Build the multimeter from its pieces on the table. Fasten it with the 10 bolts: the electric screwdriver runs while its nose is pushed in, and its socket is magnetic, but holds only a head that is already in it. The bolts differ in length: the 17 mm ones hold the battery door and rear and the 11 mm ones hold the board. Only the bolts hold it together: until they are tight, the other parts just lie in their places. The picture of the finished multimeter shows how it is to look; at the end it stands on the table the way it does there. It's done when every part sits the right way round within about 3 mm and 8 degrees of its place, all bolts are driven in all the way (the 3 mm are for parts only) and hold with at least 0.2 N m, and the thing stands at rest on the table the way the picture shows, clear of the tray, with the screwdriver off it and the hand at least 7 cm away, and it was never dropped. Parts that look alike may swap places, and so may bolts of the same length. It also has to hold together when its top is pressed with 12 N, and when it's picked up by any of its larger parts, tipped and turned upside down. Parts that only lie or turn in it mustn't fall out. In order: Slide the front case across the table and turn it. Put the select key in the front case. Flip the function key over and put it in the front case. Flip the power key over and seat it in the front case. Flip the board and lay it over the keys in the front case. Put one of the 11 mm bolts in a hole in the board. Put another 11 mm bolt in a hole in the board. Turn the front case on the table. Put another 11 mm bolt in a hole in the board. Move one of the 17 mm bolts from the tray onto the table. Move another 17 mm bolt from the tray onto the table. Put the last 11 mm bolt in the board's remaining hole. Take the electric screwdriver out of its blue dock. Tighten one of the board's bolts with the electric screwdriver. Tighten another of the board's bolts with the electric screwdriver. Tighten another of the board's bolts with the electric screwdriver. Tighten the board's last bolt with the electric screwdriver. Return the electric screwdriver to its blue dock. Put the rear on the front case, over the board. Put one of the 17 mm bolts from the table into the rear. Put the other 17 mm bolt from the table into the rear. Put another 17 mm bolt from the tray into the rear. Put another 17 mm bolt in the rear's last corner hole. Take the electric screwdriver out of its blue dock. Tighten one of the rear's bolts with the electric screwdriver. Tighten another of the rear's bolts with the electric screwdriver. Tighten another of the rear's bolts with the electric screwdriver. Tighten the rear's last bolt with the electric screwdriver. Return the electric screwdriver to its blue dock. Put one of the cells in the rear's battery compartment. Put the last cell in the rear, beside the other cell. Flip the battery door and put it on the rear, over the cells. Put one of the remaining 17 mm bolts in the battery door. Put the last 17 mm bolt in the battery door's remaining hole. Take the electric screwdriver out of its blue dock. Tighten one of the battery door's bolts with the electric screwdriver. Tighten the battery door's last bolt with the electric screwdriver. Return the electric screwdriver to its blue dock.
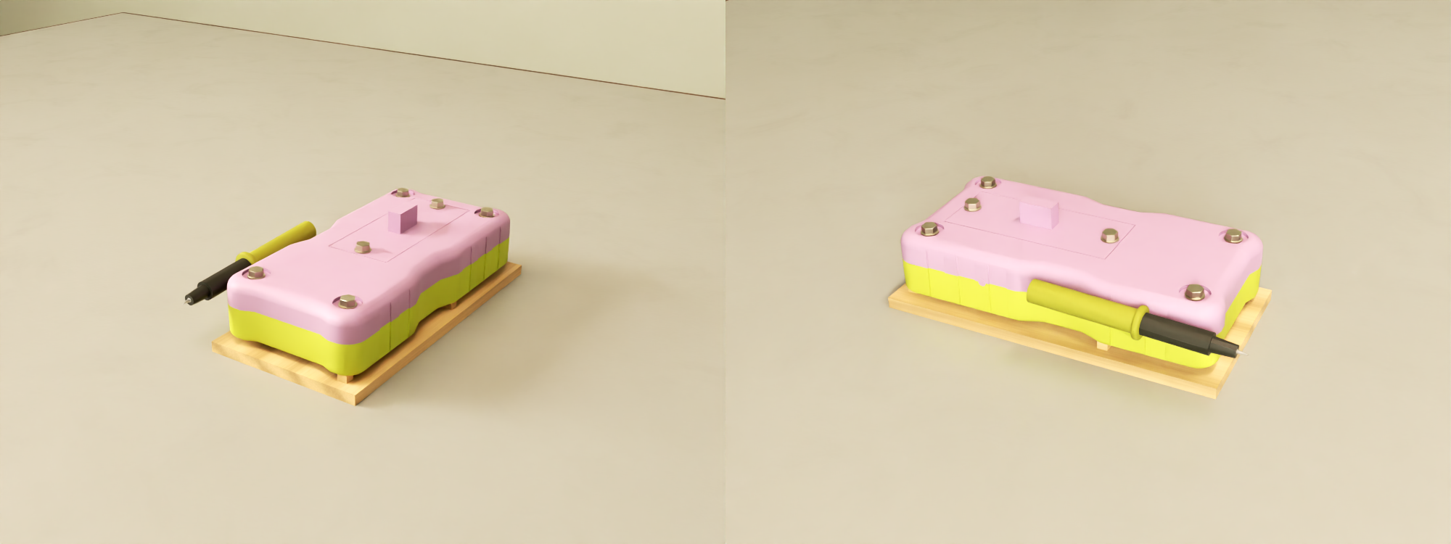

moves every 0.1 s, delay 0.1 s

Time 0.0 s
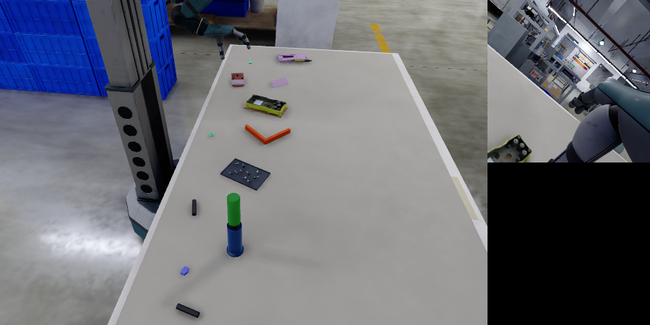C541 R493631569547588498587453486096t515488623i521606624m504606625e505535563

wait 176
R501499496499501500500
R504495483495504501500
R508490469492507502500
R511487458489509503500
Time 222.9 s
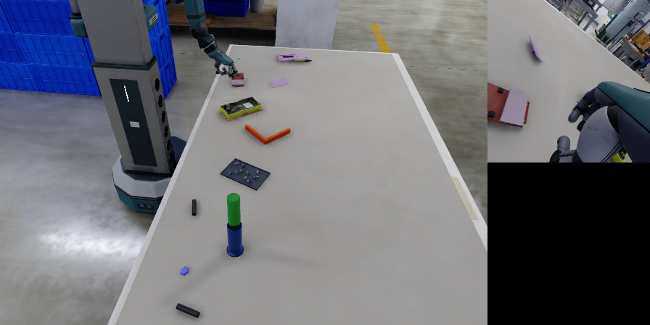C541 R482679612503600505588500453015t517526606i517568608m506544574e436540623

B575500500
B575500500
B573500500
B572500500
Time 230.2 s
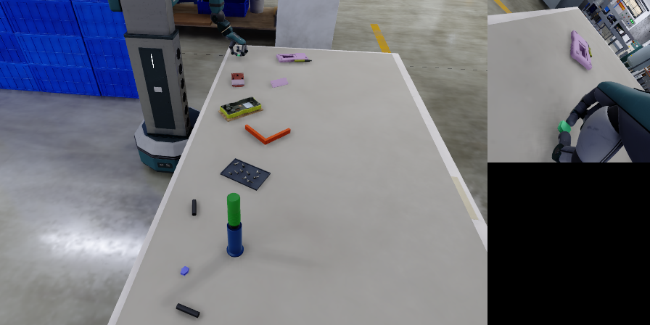C541 R496694699498600492597500474005t518532607i518559609m506545563e457554712

R501499502488485500500i501495498
R500499502488486500500
R500499502488486500500m500499501
R500499501488486500500
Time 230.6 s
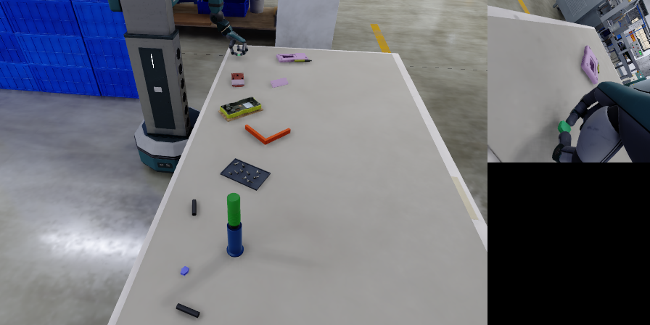C541 R496693699502596473600498498005t518532607i518559609m506545565e458554713

R500500501488486500500
R499500502488487499500
R499500502487487498500
R499500502486488496500
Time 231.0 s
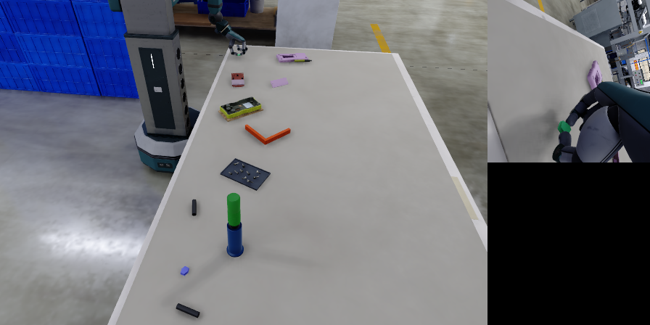C541 R496693699509590458598499518004t518532607i518559609m506544565e459556714

R500500501486489495500
R499501501486489494500m500500501
R499501502486489494500
R499501502485490494500
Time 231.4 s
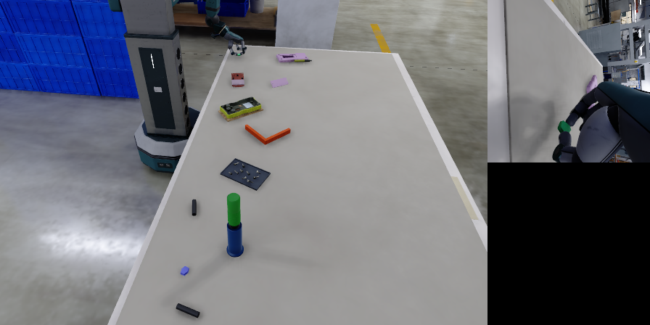C541 R497692699523579443594498535004t518532607i518559609m506544566e461560715

R500500501485491494500
R499501501485492493500
R499501501485493491500
R499502501485493490500
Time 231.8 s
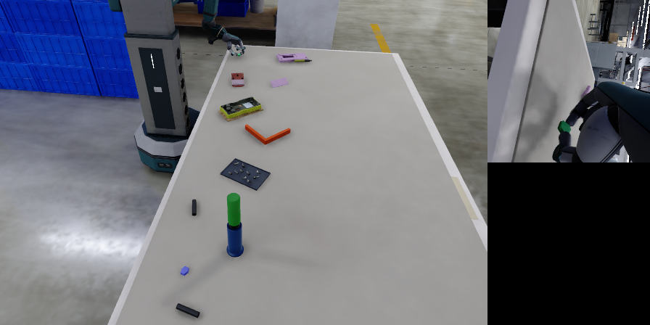C541 R497692699537563432588499548004t518532607i518559609m506544566e464568716

R499502501485494491500
R499502501485495491500
R499502501485495490500
R499503501484496489500
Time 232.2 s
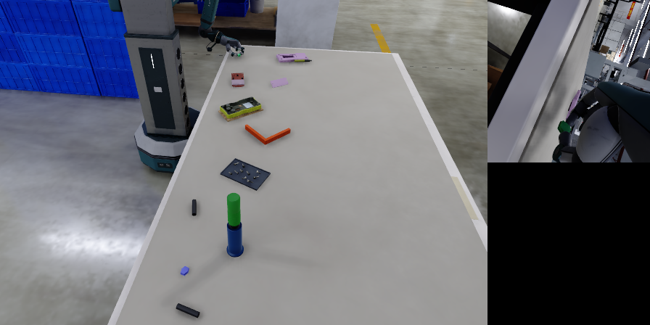C541 R497692699551542425583499555004t518532607i518559609m506544566e466580716

R499503501485497489500
R499503500486498489500
R499503501487498490500t500502499i501496498
R499502502491499494500t500501499i500498499
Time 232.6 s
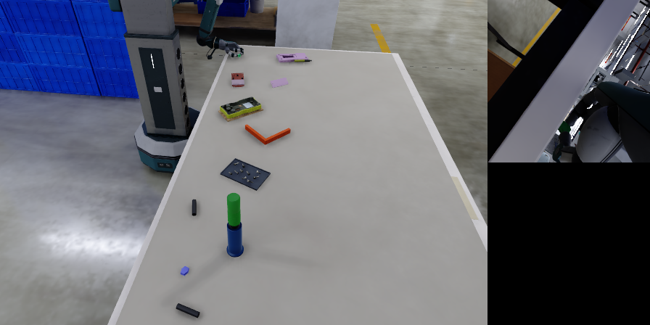C541 R497692699559517421581499559004t518532607i518559609m506544566e467594716

R498501503t500499500i500501500
R497498503t500496501i500503500
R497497503500499500500t500494501i500505500
R498497502t499490500i498513499m500500503
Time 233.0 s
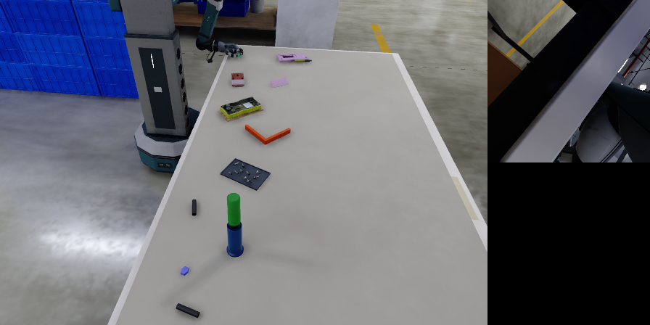C541 R497692700560507421580500560005t518532607i518560609m506544566e467599717

Rt499492500i498511499m500500505
Ri499507499m500500506
Rt500499499
Rt500500499m500500503
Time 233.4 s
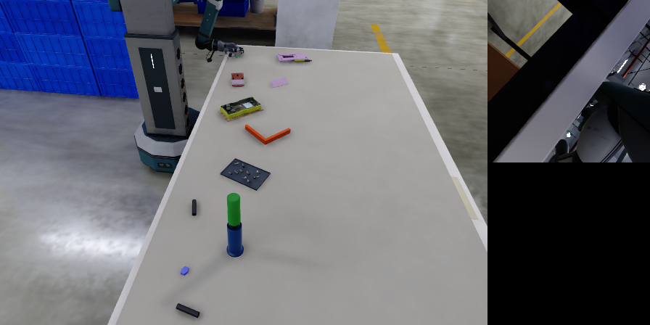C541 R496691701561507421579500561022t517521607i517573608m506544571e467598717

R500498500501500500500
R500491501504500501500
R500485501507500502500t500501500i500499500
R500487501511501505500
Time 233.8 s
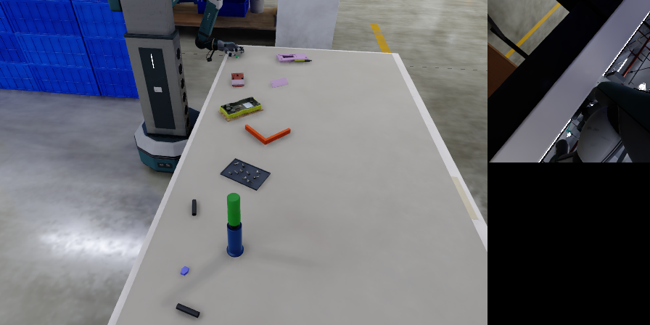C541 R496690701560508421580499561022t517521606i517573608m506544574e467596717

R500492500515502507500
R500495499517503507500t500503499i500498499m500500499
R500496499517504507500t500505499i500496499m500500497
R500496499517505507500t500506498i501494498
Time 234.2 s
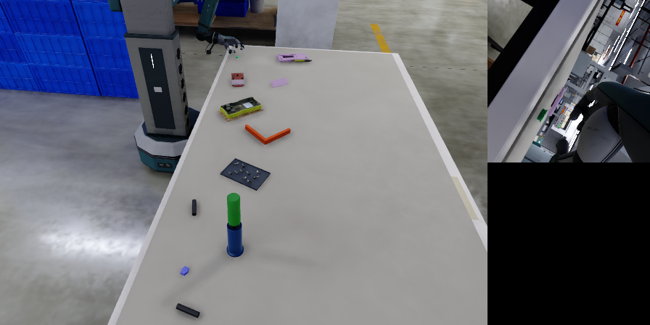C541 R496686701557529423581493558020t517522606i517572607m506544574e467584717

R500495500517505507500t500503499i500497499m500500497
R500495500517506507500t500497501i500502501m500500503
R500496499517507507500t500497502
R500496499517507507500
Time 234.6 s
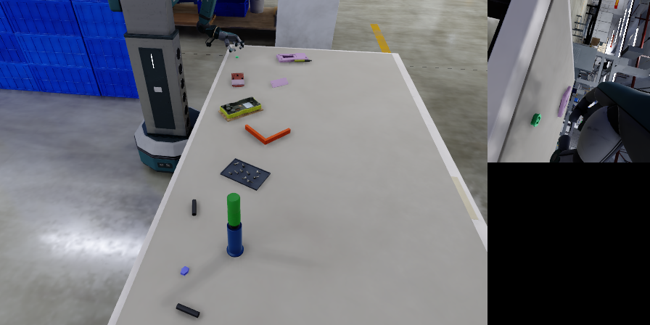C541 R496686701548553429586488549014t517527605i517568606m506544571e465571717

R500496499516508507500i500500501
R501496499516508508500
R501497499516509508500t500501500
R501496499515509507500i500499500
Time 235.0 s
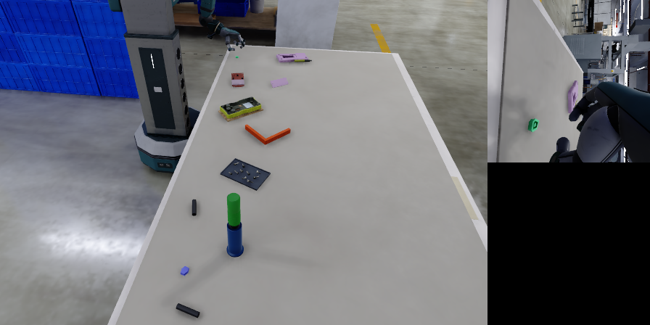C541 R495685701536570438591487538017t517524607i517570608m506544574e462560716

R501496499515509507500
R502497499515510507500
R502497498514511507500i500499499
R501497498514511508500i500499500
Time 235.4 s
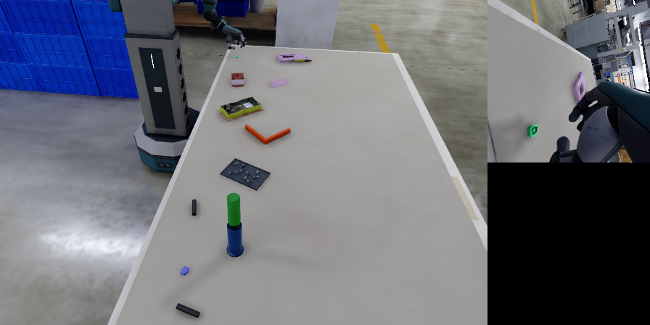C541 R495684701519587454597490521016t517525607i517569608m506544574e458551716

R501497498513511508500
R501497499511510506500t500502499i500497499m500500499
R501498499509508505500t500501500i500499500m499500500
R500499500505505503500m499500500
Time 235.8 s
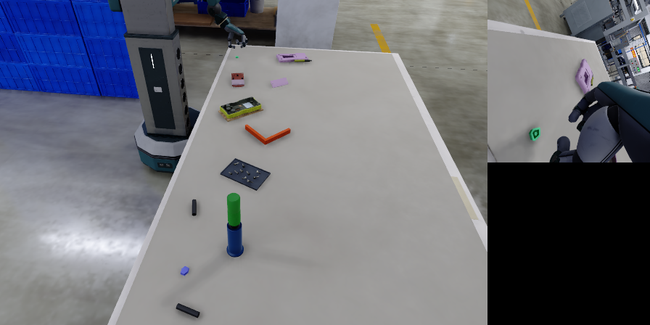C541 R495684701504595469600497505015t517526607i517567608m506544574e454546716

Rm500500501
Ri500501500m501500500
hold
hold
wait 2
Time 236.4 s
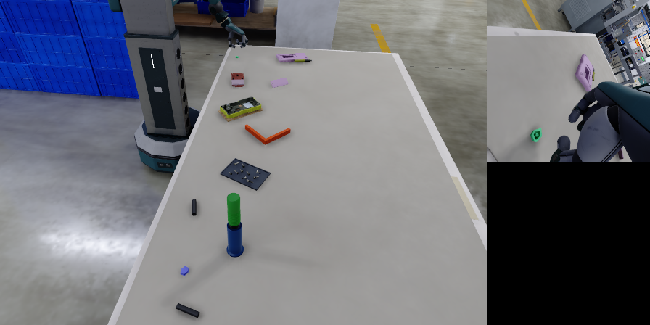C541 R495683701500596473600500500014t517527607i517568608m507544574e454544716

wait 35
R500500503499498500500
R501500512497494500500
R502500521496490499500
R503500528494487498500
R503500531493485498500
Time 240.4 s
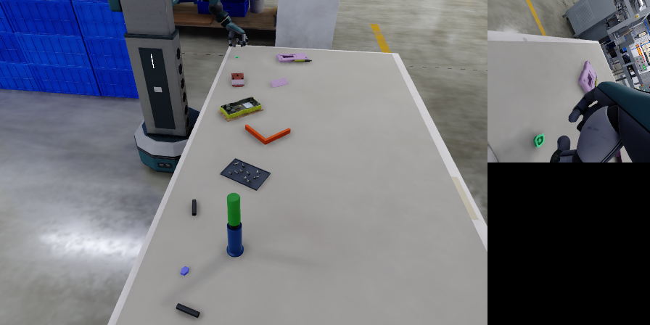C541 R495683704502596471600500506014t517527607i517568608m507544574e455545719

R503500532493484498500
R504500533493484497500t500499500
R504500534493484497500
R503500534493484497500
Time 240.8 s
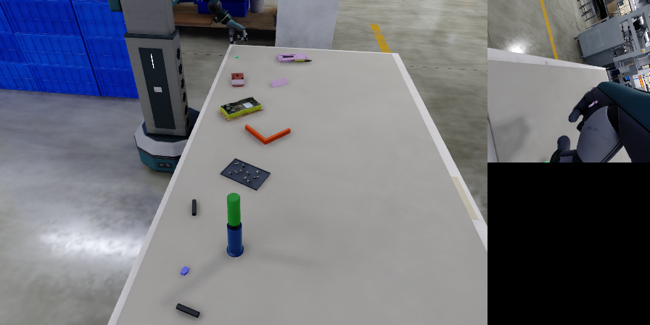C541 R497683716512592463596498527014t517527607i517568608m507544574e457546727

R503500534493484497500
R503500534493485496500
R503500534493485496500
R503500534493485496500
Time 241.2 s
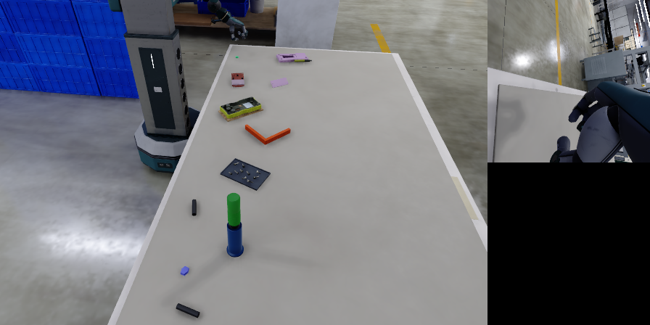C541 R499683731527586457586498551015t517526607i517568608m507544574e459548736

R503500532493486496500
R502500526495489496500
R501500514497494498500
R500501505
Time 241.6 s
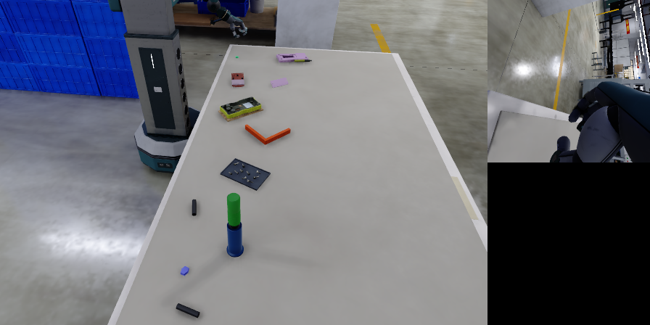C541 R501683743540580456574500567015t517526607i517568608m507544574e461550745

hold
hold
hold
B495500500
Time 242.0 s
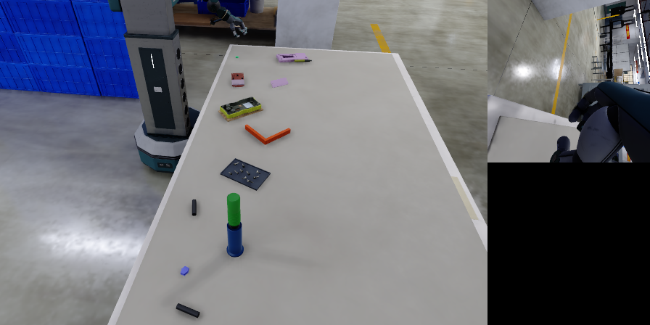C541 R501683744541579456573500568015t517526607i517568608m507544574e461550746

B483500500
B467500500
B453500500
B444500500
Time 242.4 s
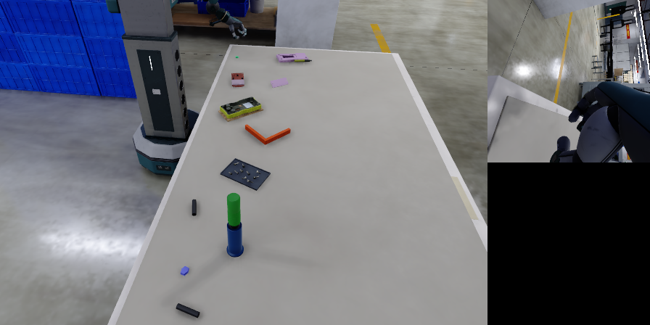C541 R500683736541579456573500568015t517526607i517568608m507544574e460550739

B440500500
B441500500
B448500500
R500500501500500500500 B459500500
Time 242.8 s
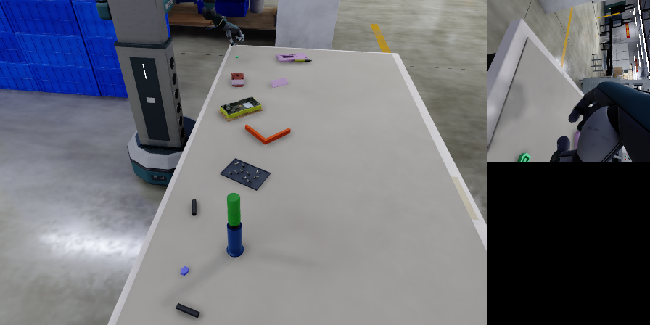C541 R496683711541580456573500568015t517526607i517568608m507544574e456550716

B473500500
hold
hold
hold
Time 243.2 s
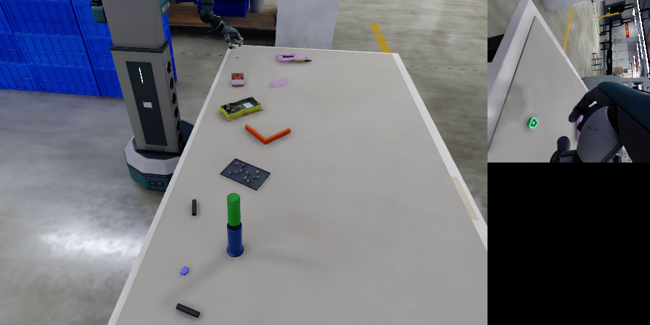C541 R495683702541580456573500568015t517526607i517568608m507544574e454550704

hold
hold
hold
hold
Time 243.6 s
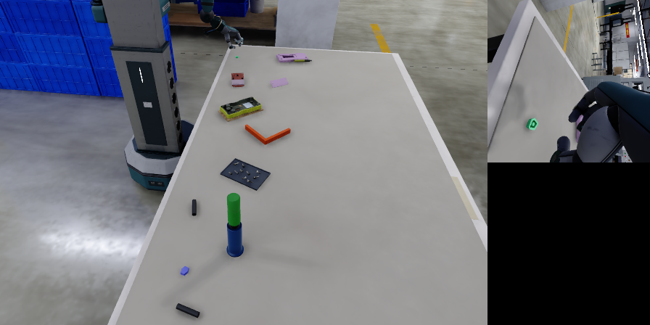C541 R495683702541580456573500568015t517526607i517568608m507544574e454550704

hold
hold
hold
hold
hold
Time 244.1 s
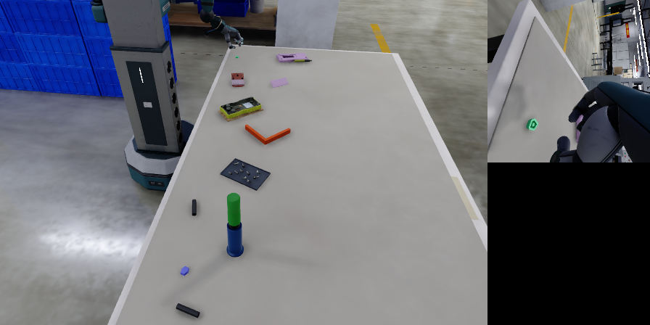C541 R495683703541580456573500568015t517526607i517568608m507544574e454550704

R500501500
R499509500
R499518499
R499525499499500499500
R499527499
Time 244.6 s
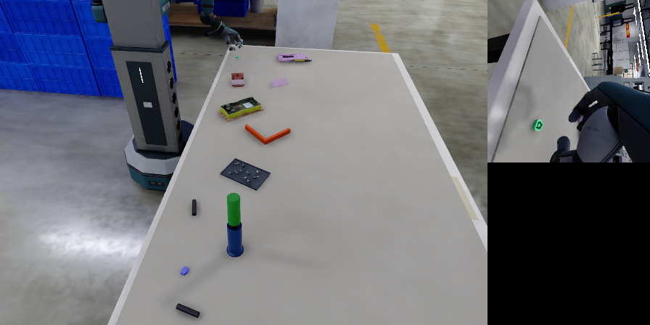C541 R495686702541580456573500568015t517526607i517568608m507544574e456554704

R499523500
R500516500500500500500
R500508501
R500503501
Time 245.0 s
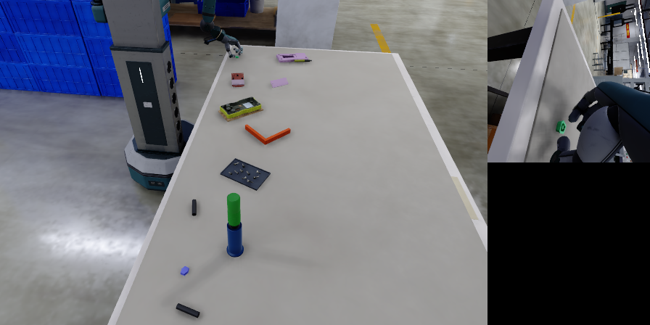C541 R495695702542579455573500568015t517526607i517568608m507544574e460564704

hold
Rt501505500i501495500
hold
Ri500495500
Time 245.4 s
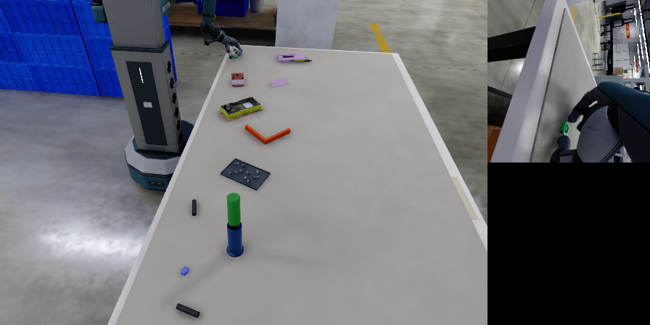C541 R495697702542579455573500568013t517527607i518567608m507544574e460565704

Ri500495500
Rt500501500i500495500
Rt500502500i501495500
Rt500499499i500499499
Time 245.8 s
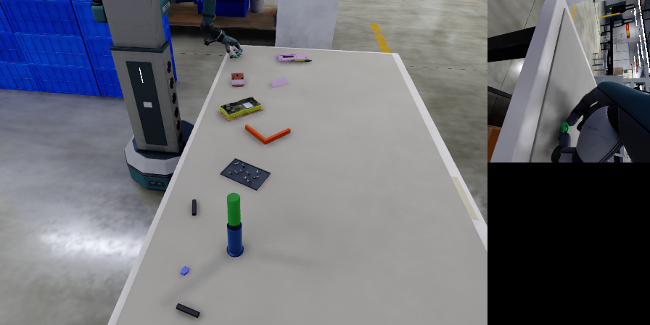C541 R495697702542579455573500568006t518531607i518560608m507544574e460564704

Rt500501498i501498498m500500497
hold
Rt500503499i500497499m500500497
Rm500500497
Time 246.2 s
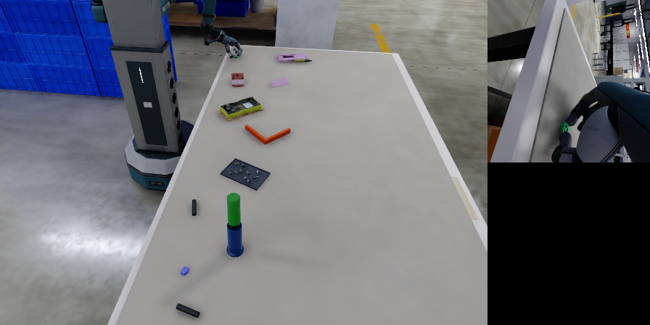C541 R495697702542579455573500568005t518531605i519559607m507544572e460564704

Rm500500497
Rm500500497
Rm500500497
hold
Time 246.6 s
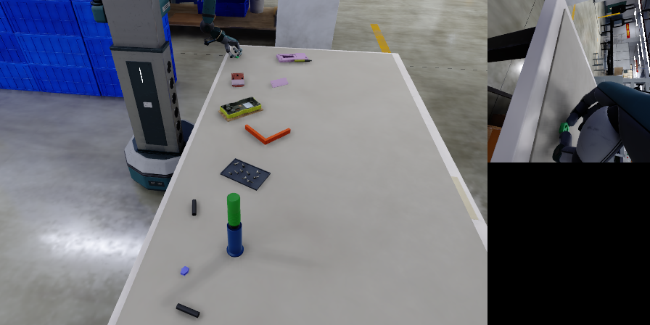C541 R494696702542579455573500568004t518532606i518560608m507544568e460564704

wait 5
Ri501496498
R501500499502503502500
R501500499505505504500t501500500
R501499499507507506500
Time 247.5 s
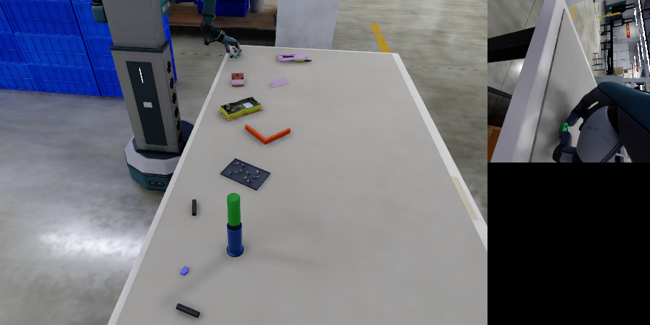C541 R494696702541580456574500568004t518532606i518560608m507544566e460564704

R500499499508508506500
R500500499508509506500
R500500499508509506500t500501499
R500500499508509506500
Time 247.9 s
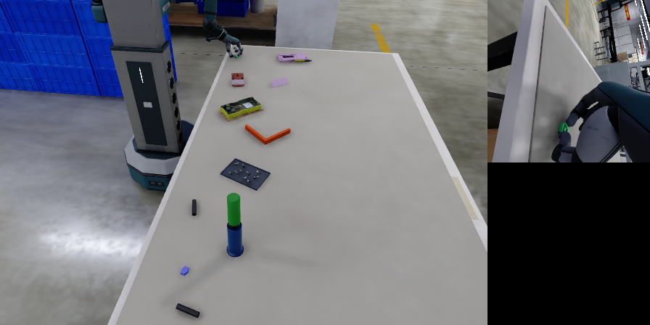C541 R494697702529587461581499559004t518532606i518559608m507544566e459561703

R500500500507509505500
R500500500507509504500
R501499499507509504500t500502499i500497499
R501500499508510504500
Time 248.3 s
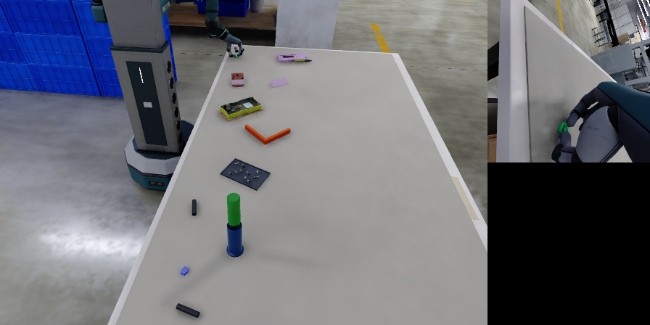C541 R494697702518593468588500548004t518532606i519558607m507544566e458558702

R500500500508510504500
R500500500508510503500
R500500500507510503500
R500500499507510503500
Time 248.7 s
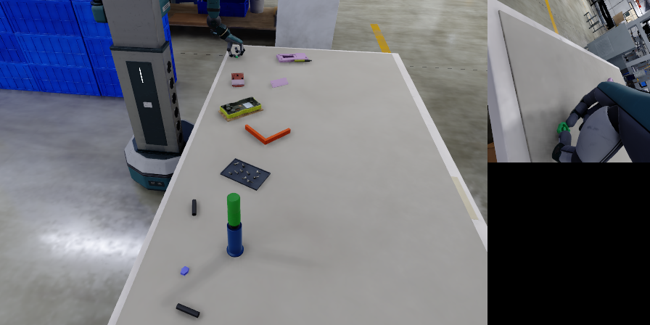C541 R494697702510596476593500536003t518533606i518558608m507544566e458557701

R500500499507510502500
R500500500507510502500
R500500500507511502500
R500500499507511501500t500501500
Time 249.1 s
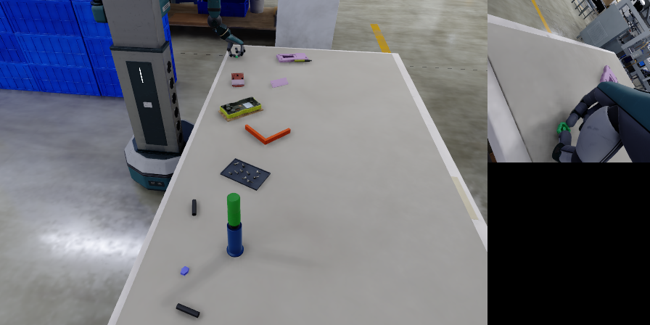C541 R493697703503599486598500521003t518533606i518558608m507544566e458556700

R500500499507511501500
R499500499507510500500
R500500500507510500500
R499500500507511500500
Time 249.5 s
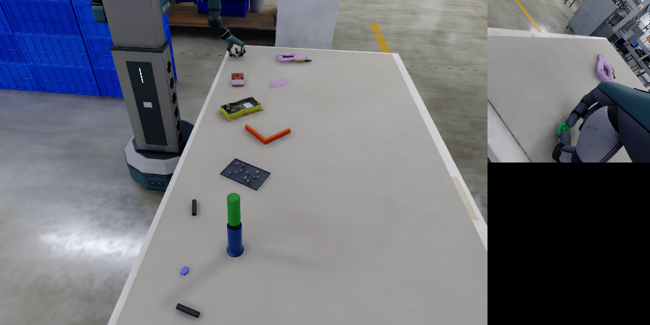C541 R493697703500600497600500505003t518533607i518558607m507544566e458556699

R500500500508511500500
R500500499507511500500t500502499i501496499
R500500499507510499500
R499501500507510499500
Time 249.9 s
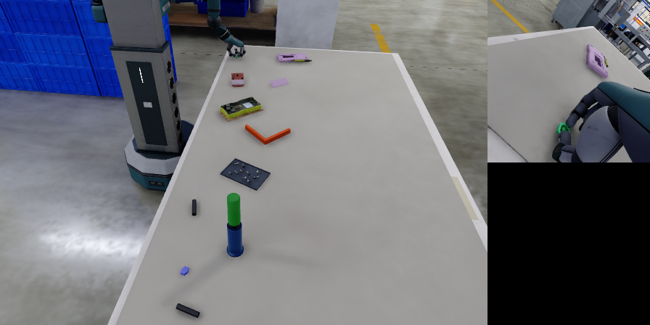C541 R493697703501600507600500492003t518533607i518558607m507544566e458557698

R499501500508510499500
R499501500508510499500
R499501500508510498500
R500501500507510498500
